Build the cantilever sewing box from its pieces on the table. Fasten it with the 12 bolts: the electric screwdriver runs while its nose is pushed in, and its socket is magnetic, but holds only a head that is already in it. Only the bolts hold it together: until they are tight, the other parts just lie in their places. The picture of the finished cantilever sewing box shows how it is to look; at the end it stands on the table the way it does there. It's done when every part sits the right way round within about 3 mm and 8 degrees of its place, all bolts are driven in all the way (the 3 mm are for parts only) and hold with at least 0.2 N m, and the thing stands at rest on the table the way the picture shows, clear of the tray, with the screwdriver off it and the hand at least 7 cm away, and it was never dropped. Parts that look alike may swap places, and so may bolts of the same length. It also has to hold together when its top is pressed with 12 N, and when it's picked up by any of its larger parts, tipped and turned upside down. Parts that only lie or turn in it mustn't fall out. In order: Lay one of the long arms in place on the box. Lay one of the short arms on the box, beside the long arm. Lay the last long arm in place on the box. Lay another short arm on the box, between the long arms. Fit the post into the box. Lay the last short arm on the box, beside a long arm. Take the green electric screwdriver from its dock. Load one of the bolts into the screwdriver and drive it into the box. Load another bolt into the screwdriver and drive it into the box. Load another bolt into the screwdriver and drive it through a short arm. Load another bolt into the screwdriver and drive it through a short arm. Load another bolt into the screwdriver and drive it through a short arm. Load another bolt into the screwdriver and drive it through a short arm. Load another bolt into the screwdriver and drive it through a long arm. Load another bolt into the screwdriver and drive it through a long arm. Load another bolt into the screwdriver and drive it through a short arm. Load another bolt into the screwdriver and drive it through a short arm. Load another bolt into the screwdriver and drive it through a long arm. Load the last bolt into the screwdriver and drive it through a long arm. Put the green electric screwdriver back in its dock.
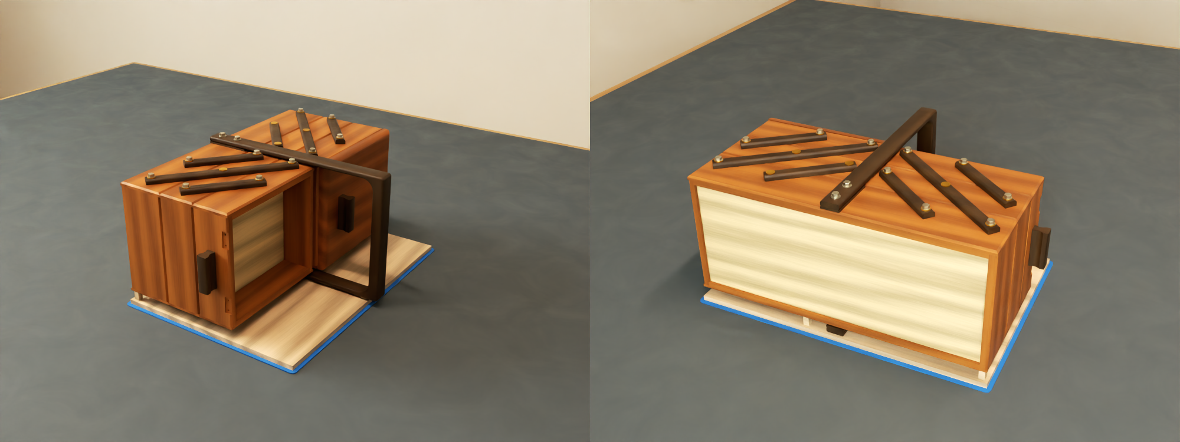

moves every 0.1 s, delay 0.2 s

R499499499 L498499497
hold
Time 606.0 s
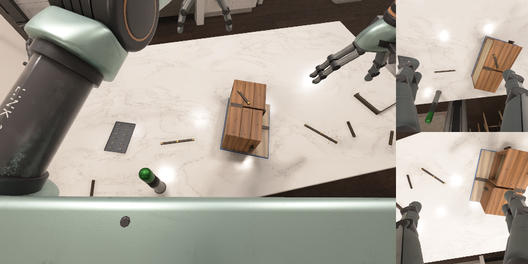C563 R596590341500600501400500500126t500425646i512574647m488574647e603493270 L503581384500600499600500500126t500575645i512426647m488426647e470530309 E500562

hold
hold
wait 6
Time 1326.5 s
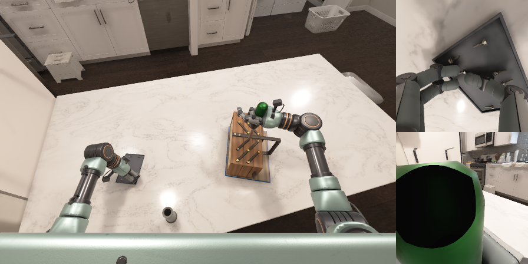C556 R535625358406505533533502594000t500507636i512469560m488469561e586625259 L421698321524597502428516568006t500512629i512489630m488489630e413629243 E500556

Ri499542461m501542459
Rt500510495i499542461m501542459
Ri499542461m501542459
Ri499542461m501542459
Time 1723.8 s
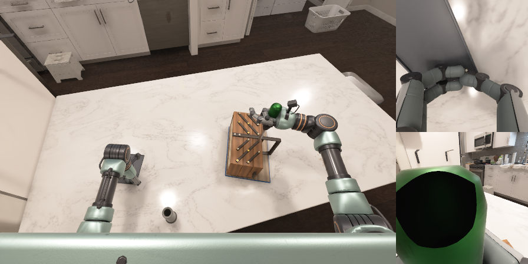C556 R545623356406504533533501594000t500506636i512470559m488469560e594621256 L423697316490599491584504446000t500505628i512495629m488494629e427632240 E500556

R497484499i496542462m504542460 L500486501
R490482500500499500500i496542462m504542460 L508487506499501496500
R482480502501499501500i496542462m504542460 L518489510499502490500
R475477504502499503500i496542462m504542460 L527487515500502486500
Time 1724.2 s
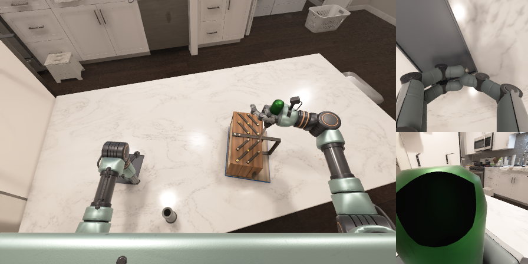C556 R545619355406503533533501594000t500506636i512470559m488469560e596620256 L423693316490599492584504446000t500505628i512495629m488494629e427632240 E500556

R471473505502498503500i496542462m504542460 L533485519500503484500
R467469505502498503500i496542462m504542460 L538484520500503481500
R465467506503499503500i496542462m504542460 L542483520500503480500
R465467507503499503500i496542462m504542460 L542482521500504480500
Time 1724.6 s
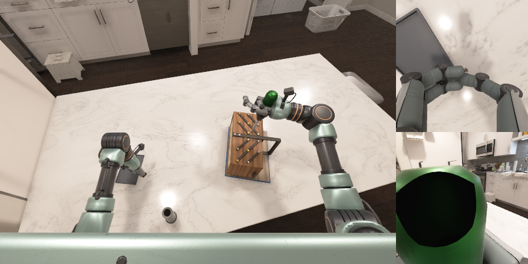C556 R535609357405497531531500595000t500506636i512470559m488469560e589622260 L435687322508599491581488443000t500505628i512495629m488495630e428632247 E500556

R468469506502499503500i496542462m504542460 L540482520500504480500t500499499
R471471505502499503500i496542462m504542460 L542482520500503480500
R475474504502499503500i496542462m504542460 L543483520500503480500
R480479503i496542462m504542460 L542483519501503480500
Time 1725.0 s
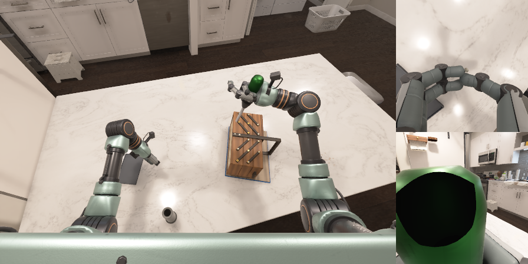C557 R520595361405490529530498596000t500506636i512470559m488469560e577625267 L454679331536593489571465439000t500505628i512495629m488495630e431630257 E500556

R484485502501500501500i496542462m504542460 L541482519501502480500t500499500
R491492500i496542462m504542460 L541481518500502480500
Ri496542462m504542460 L544480518500503480500
Ri496542462m504542460 L543481518501502480500i500501500
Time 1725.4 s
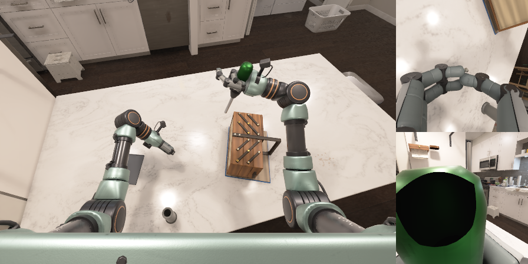C557 R511586362405486528529497596000t500506636i512470559m488469560e567624271 L473671340561578487555447436000t500505628i512495629m488495630e436627266 E500556

Ri496542462m504542460 L542481518501501480500
R500498498i496542462m504542460 L541479517501501481500
Ri496542462m504542460 L541478516502501481500t500499499
Ri496542462m504542460 L540479515502500482500m500502500
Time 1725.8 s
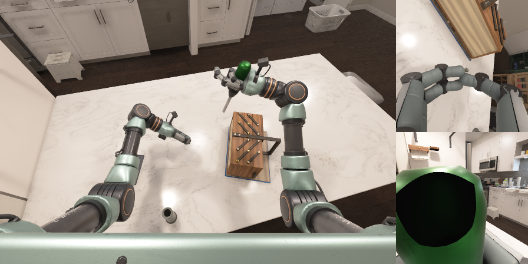C557 R510586363405485528529497596000t500506636i512470559m488469560e566624271 L491662349581557485535433434000t500505628i512495629m488495630e441622277 E500556

Ri496542462m504542460 L538479514501500483500
Ri496542462m504542460 L534481511501499485500t500499500
Ri496542462m504542460 L529484509501498487500i500501500
Ri496542462m504542460 L524487506501498490500m500501499
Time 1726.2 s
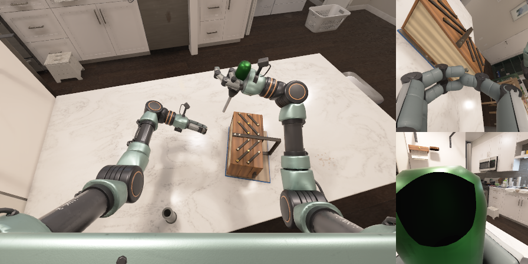C557 R510586362405485528529497596000t500506636i512470559m488469560e566624271 L509652356593533484514428433000t500505628i512495629m488495630e447615287 E500556

Ri496542462m504542460 L517488504501499493500t500498499
Ri496542462m504542460 L510492500501499496500
Ri496542462m504542460 Li500502499m500502499
Ri496542462m504542460 L499499498t500497499
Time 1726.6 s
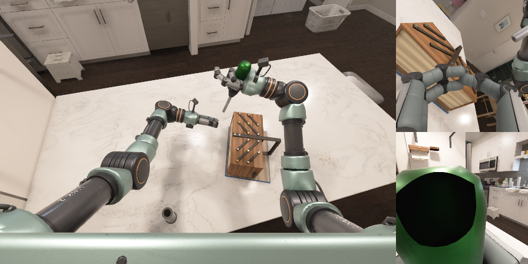C557 R510586362405485528529497596000t500506636i512470559m488469560e566624271 L520646360597518487504427432000t500505628i512495630m488495630e451609292 E500556

Ri496542462m504542460 Li500503499m500503499
Ri496542462m504542460 Lt500497498
Ri496542462m504542460 Lt500497498
Ri496542462m504542460
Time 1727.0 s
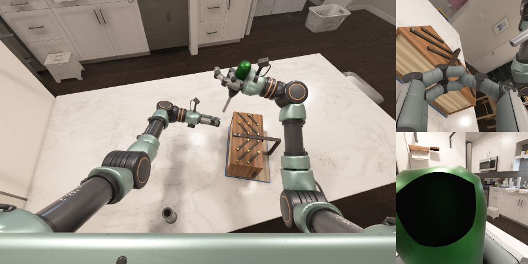C557 R510586362405485528529497596000t500506636i512470559m488469560e566624271 L521645360598517487504427432000t500504628i512496630m488495630e451609292 E500556

Ri496542462m504542460
Ri496542462m504542460
Ri496542462m504542460
Ri496542462m504542460
Ri496542462m504542460
Ri496542462m504542460
Ri496542462m504542460
Ri496542462m504542460
Ri496542462m504542460
Ri496542462m504542460
Ri496542462m504542460
Ri496542462m504542460
Ri496542462m504542460
Ri496542462m504542460
Ri496542462m504542460
Ri496542462m504542460
Ri496542462m504542460
Ri496542462m504542460
Ri496542462m504542460
Ri496542462m504542460
Ri496542462m504542460
Ri496542462m504542460
Ri496542462m504542460
Ri496542462m504542460
Rt500507496i496542462m504542460
Ri496542462m504542460
Ri496542462m504542460
Ri496542462m504542460
Ri496542462m504542460
Ri496542462m504542460
Ri496542462m504542460
Rt500507497i496542462m504542460
Ri496542462m504542460
Ri496542462m504542460
R500500499i496542462m504542460
R500507499500503499500i496542462m504542460 L499497498
R500512500500507500500i496542462m504542460 L499496497
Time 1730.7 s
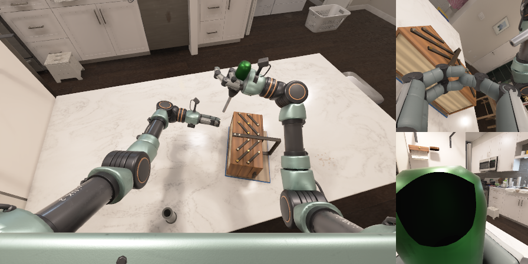C557 R510586362405485528529497596000t500506636i512470559m488469560e566624271 L521645360598517487504427432000t500504629i512496630m488496630e451609292 E500556

R500512500501509500500i496542462m504542460 L499496497
R501511499501510500500i496542462m504542460 L500496497
R501509499501511501500i496542462m504542461 L500496497
R501508499501510500500i496542462m504542461 L500496497
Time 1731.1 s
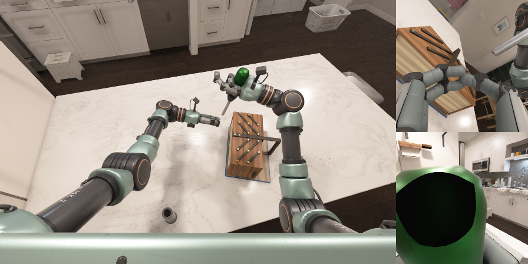C557 R511591363409484538539496592000t500506636i512470559m488469560e565627266 L520644360598517487504427432000t500504629i512496630m488496630e451610291 E500556

R500507499501508500500i496542462m504542461
R500505499501506500500i496542462m504542461 L499496498
R500504499i496542462m504542461
R499501499i496542462m504542461
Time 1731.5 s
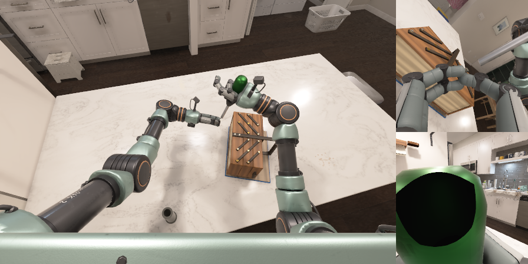C557 R512595364415482549551495586000t500506636i512470559m488469560e562630259 L521643360598517487504427432000t500504629i512496630m488496630e452610291 E500556

R499500499499501500500i496542462m504542461
Ri496542462m504542461
Ri496542462m504542461
Ri496542462m504542461
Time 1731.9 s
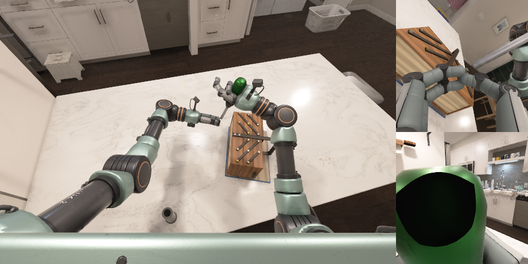C557 R512596364416481551553495585000t500506636i512470559m488469560e561630257 L520643359598517487504427432000t500504629i512496630m488496630e452611290 E500556

Ri496542462m504542461
Ri496542462m504542461
Ri496542462m504542461
Ri496542462m504542461
Ri496542462m504542461
Ri496542462m504542461
Ri496542462m504542461
Ri496542462m504542461
Ri496542462m504542461
Ri496542462m504542461
Ri496542462m504542461
Ri496542462m504542461
Ri496542462m504542461
Rt500508497i496542462m504542461
Ri496542462m504542461
Ri496542462m504542461
Ri496542462m504542461
Ri496542462m504542461
Ri496542462m504542461
Ri496542462m504542461
Rt500509495i496542462m504542461
Ri496542462m504542461
Ri496542462m504542461
Ri496542462m504542461
Ri496542462m504542461
Ri496542462m504542461
Ri496542462m504542461
Ri496542462m504542461
Ri496542462m504542461 L499497498
Ri496542462m504542461 L499496498500499500500t500498499
Ri496542462m504542461 L499495497i500502499m500502499
Ri496542462m504542461 L500495497500499499500
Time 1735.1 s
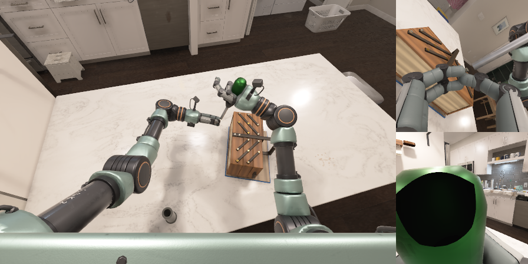C557 R512596364416481551553496585000t500506636i512470559m488469560e561630257 L520643359598517488504427432000t500504629i512496630m488496630e452611290 E500556

Ri496542462m504542461 L500495498
Ri496542462m504542461 L500495498
Ri496542462m504542461 L500496498
Ri496542462m504542461
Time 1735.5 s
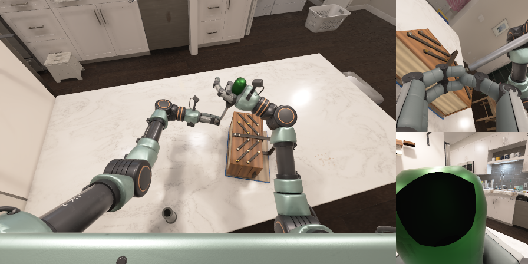C557 R512596364416481551553496585000t500506636i512470559m488469560e561630257 L520641359598516489504427432000t500504629i512496630m488496630e452613288 E500556

Ri496542462m504542461 L500497498
Ri496542462m504542461 L501497497
Ri496542462m504542461
Ri496542462m504542461 L499498499
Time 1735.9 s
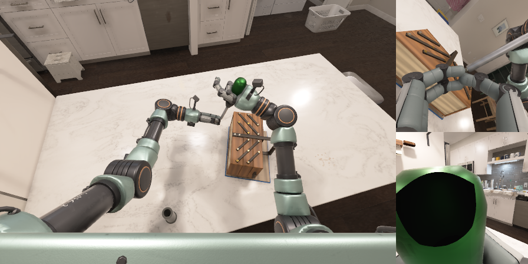C557 R512596364416481551553496585000t500506636i512470559m488469560e561630257 L520641359598516489504427432000t500504629i512496630m488496630e452613288 E500556

Ri496542462m504542461 L498498500
Ri496542462m504542461 L498498498
Ri496542462m504542461 L499499497
Ri496542462m504542461 L501499498
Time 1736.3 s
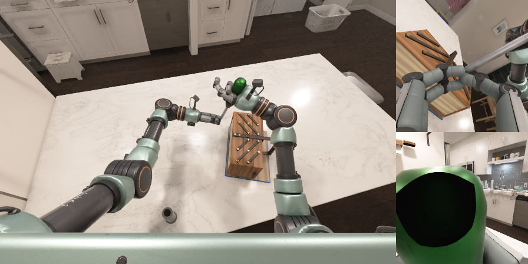C557 R512596364416481551553495585000t500506636i512470559m488469560e561630257 L521640359598516489504427432000t500504629i512496630m488496630e452613288 E500556

Ri496542462m504542461
Ri496542462m504542461 L499499499
Ri496542462m504542461 L499499498
Rt500509495i496542462m504542461 L500499498
Ri496542462m504542461
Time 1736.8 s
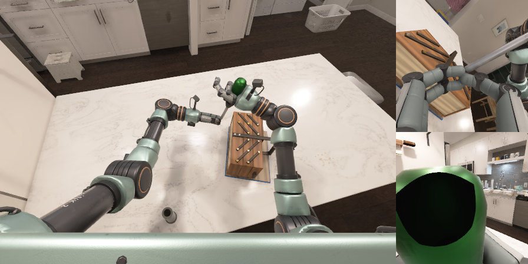C557 R512596364416481551553496585000t500506636i512470559m488469560e561630257 L521640359598516489504427432000t500504629i512496630m488496630e452613287 E500556

Ri496542462m504542461 L500498499
Ri496542462m504542461
Ri496542462m504542461 L499497498
Ri496542462m504542461
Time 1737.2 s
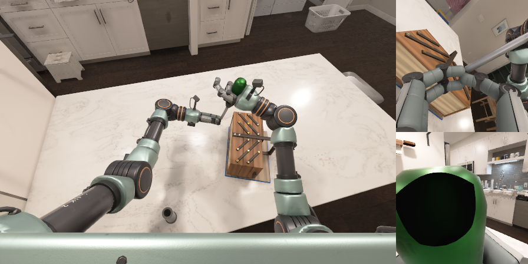C557 R512596364416481551553496585000t500507636i512470559m488469560e561630257 L521640359598516489504427432000t500504629i512496630m488496630e452613287 E500556

Rt500508496i496542462m504542461 L500497498t500499499
Ri496542462m504542461
Ri496542462m504542461
Ri496542462m504542461 L500499499
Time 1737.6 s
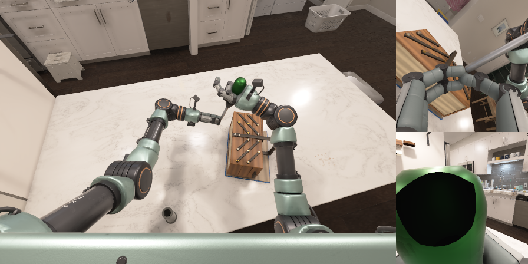C557 R512596364416482551553496585000t500507636i512470559m488469560e561630257 L521640359598516489504427432000t500504629i512496630m488496630e452613287 E500556

Ri496542462m504542461 L499501499
Ri496542462m504542461 L498502499
Ri496542462m504542461 L498503499t500498499
Ri496542462m504542461 L499502499
Rt500508497i496542462m504542461 L499501499
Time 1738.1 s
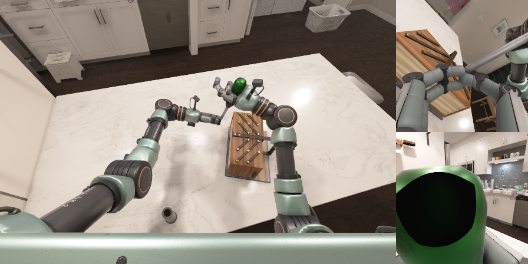C557 R512596364416481551553496585000t500507636i512470559m488469560e561630257 L521641359598516489504427432000t500505629i512496630m488496630e452613288 E500556

Ri496542462m504542461
Ri496542462m504542461
Ri496542462m504542461
Ri496542462m504542461
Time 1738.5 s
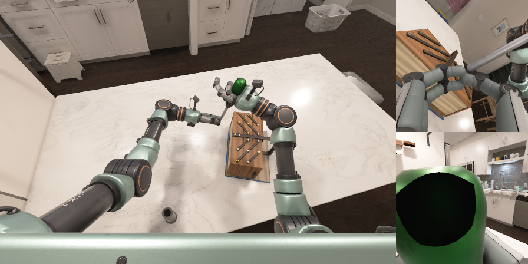C557 R512596364416481551553496585000t500506637i512470559m488469560e561630257 L521641359598516489504427432000t500505629i512496630m488496630e452612288 E500556

Ri496542462m504542461
Ri496542462m504542461
Rt500509495i496542462m504542461
Ri496542462m504542461
Ri496542462m504542461
Ri496542462m504542461
Ri496542462m504542461
Ri496542462m504542461
Ri496542462m504542461
Ri496542462m504542461
Ri496542462m504542461
Ri496542462m504542461
Ri496542462m504542461
Ri496542462m504542461
Ri496542462m504542461
Ri496542462m504542461
Ri496542462m504542461 Lt500499499i500501499m500500499
Ri496542462m504542461 Lt500504500i500496500m500496500
Ri496542462m504542461 Lt500509501i500491501m500491501
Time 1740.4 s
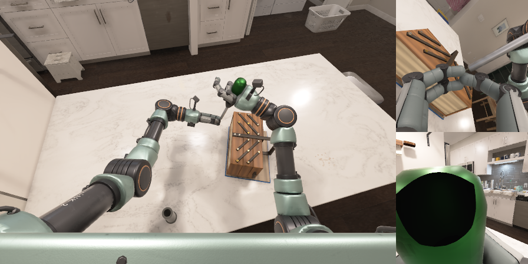C557 R512596364416481551553496585000t500506636i512470559m488469560e561630257 L521641359598516489504427432000t500505629i512496630m488496630e452612288 E500556

Ri496542462m504542461 Lt500510502i500490501m500491501
Ri496542462m504542461 Lt500507500
Ri496542462m504542461
Ri496542462m504542461 Lm500498500
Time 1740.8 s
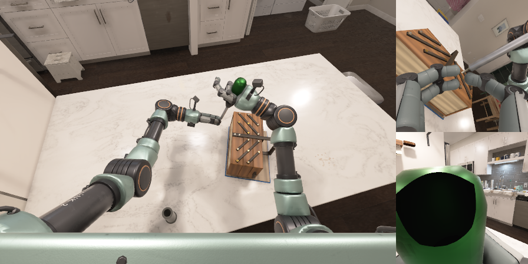C557 R512596364416481551553496585000t500506636i512470559m488469560e561630257 L521642359598516489504427432009t500513630i512488631m488488631e452612288 E500556

Ri496542462m504542461
Ri496542462m504542461 L499499498
R500497499i496542462m504542461 L499500498
R500495498i496542462m504542461 L498502499
R501492498i496542462m504542461 L497503499
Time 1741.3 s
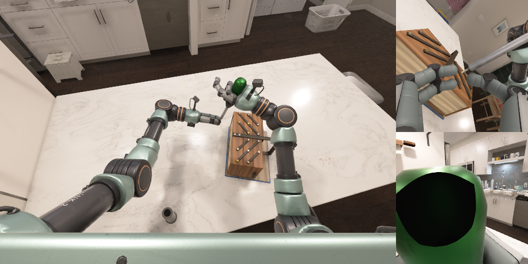C557 R512596364416481551553496585000t500506636i512470559m488469560e561630257 L520642359598516489504427432013t500515629i512486631m488485631e452612288 E500556

R501491497t500508496i496542462m504542461 L495504500
R500489496i496542462m504542461 L491504500
R502494492499501498500i496542462m504542461 L486504502502499502500t500505501i500495500m500495500
R507502486497504497500i496542462m504542461 L482505504504498505500
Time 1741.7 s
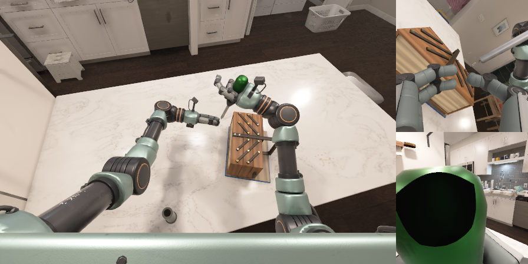C557 R512593363416481551553496585000t500506636i512470559m488469560e562630257 L519644360598516489504427432013t500515629i512486631m488485631e451612289 E500556

R511510477496507496500i496542462m504542461 L477507506505496507500t500507501i500493500m500493500
R515514470495509496500i496542462m504542461 L472510508506495508500t500507500i500493499m500494499
R517516466494511496500i496542462m504542461 L470511509507495509500t500506500m500494499
R518518465493512495500i496542462m504542461 L471511510507495509500t500507500i500493500m500493500
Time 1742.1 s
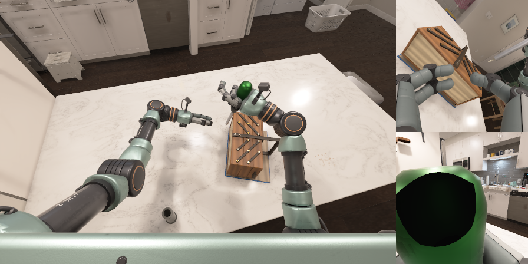C557 R516596357420487558559497581000t500506636i512470559m488469560e565631249 L510647362597524494513432428025t500521630i512480631m488480631e447613288 E500556

R516520468493512494500i496542462m504542461 L476508508505496507500i500495500
R513522473494510495500i496542462m504542461 L482506505504496506500
R509524480495508496500i496542462m504542461 L489504503503497504500
R505526489i496542462m504542461
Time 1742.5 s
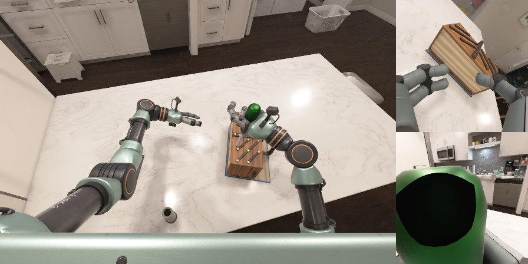C556 R524605343430498572572500570000t500506636i512470559m488469560e573631228 L499652367593536503525440424039t500529630i512473631m488473631e442615287 E500556

R501523495499502499500i496542462m504542461
R500520499i496542462m504542461
R499512500499500500500i496542462m504542461
R499505499i496542462m504542461
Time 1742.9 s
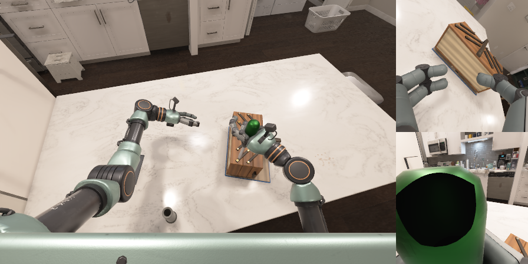C556 R526616339435502576576500565000t500506636i512470559m488469560e572629217 L497653368592538505528442423040t500529630i512472631m488472631e441616286 E500556

Ri496542462m504542461 L499498498
Ri496542462m504542461
R500499498499500499500i496542462m504542461
Ri496542462m504542461 L500499499
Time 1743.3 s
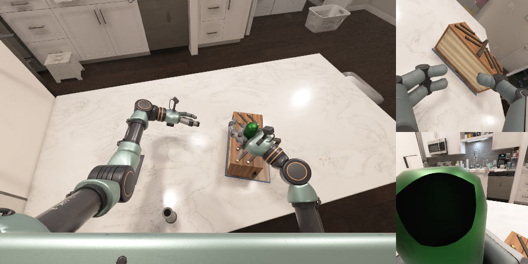C556 R526618339435502576576500565000t500506636i512470559m488469560e571629216 L497653368592538505528442423040t500529630i512472631m488472631e441616286 E500556

Ri496542462m504542461
Ri496542462m504542461
Ri496542462m504542461
Ri496542462m504542461
Ri496542462m504542461
Ri496542462m504542461
Ri496542462m504542461
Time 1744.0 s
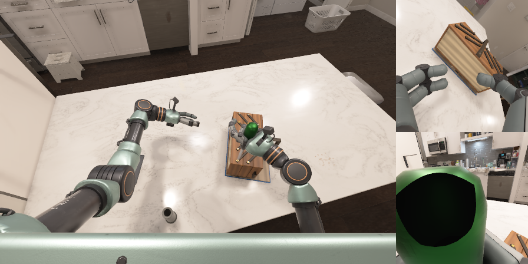C556 R526619339435502576576500565000t500506636i512470559m488469560e571629216 L497653368592538505528442423040t500529630i512472631m488472631e441616286 E500556

Ri496542462m504542461
Ri496542462m504542461
Ri496542462m504542461
Ri496542462m504542461
Ri496542462m504542461
Ri496542462m504542461
Ri496542462m504542461
Ri496542462m504542461
Ri496542462m504542461
Ri496542462m504542461
R500500499i496542462m504542461
R500501500i496542462m504542461
R500502500i496542462m504542461
R500502500i496542462m504542461
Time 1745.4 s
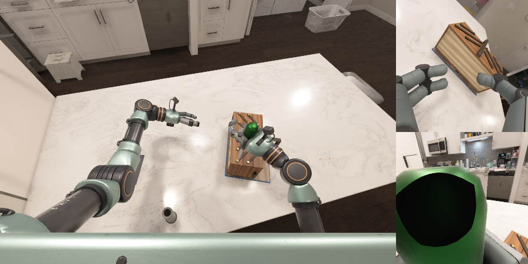C556 R526619339435502576576500565000t500506636i512470559m488469560e571629216 L497653368592538505528442423040t500529630i512472631m488472631e441616286 E500556

R499501499i496542462m504542461
R499500499i496542462m504542461
R499500499i496542462m504542461
R499501500i496542462m504542461
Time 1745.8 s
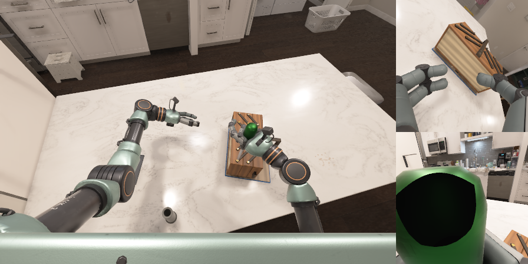C556 R526620340435502576576501565000t500506636i512470559m488469560e570629216 L497653368592538505528442423040t500529630i512472631m488472631e441616286 E500556

Ri496542462m504542461
R499500499i496542462m504542461
Ri496542462m504542461
R499500498i496542462m504542461
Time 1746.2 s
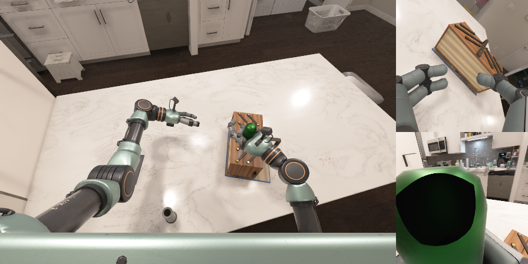C556 R526621340435503576576500565000t500506636i512470559m488469560e570629216 L497653368592538505528442423040t500529630i512472631m488472631e441616286 E500556

R500500498i496542462m504542461
R501501498t500507496i496542462m504542461
Ri496542462m504542461
R501500500i496542462m504542461
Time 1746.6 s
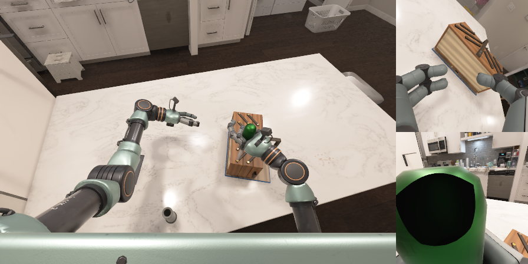C556 R526621340435503576576500565000t500506636i512470559m488469560e570629216 L497653368592538505528442423040t500529630i512472631m488472631e441616286 E500556

R500500500i496542462m504542461
R499500500i496542462m504542461
R499500499i496542462m504542461
R499500498i496542462m504542461
